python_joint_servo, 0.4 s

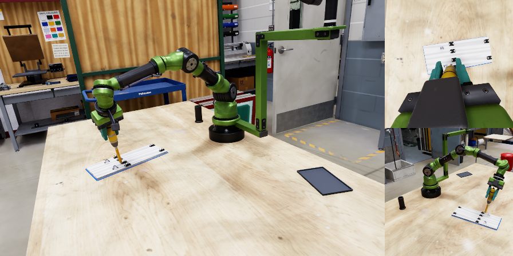R joints -30 52 -28 57 -41 99 56, 530 43 153, -2 -54 -84, -96 -23 17, 34. Camera 621 1013 473, -38 -86 -33, -90 43 -8
arm.servo_j([-0.522, 0.903, -0.483, 0.996, -0.718, 1.730, 0.981])
arm.gripper.move(0.034)

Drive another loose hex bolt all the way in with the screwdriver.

arm.servo_j([-0.539, 0.723, -0.446, 1.263, -0.588, 1.424, 1.174])
arm.gripper.move(0.000)
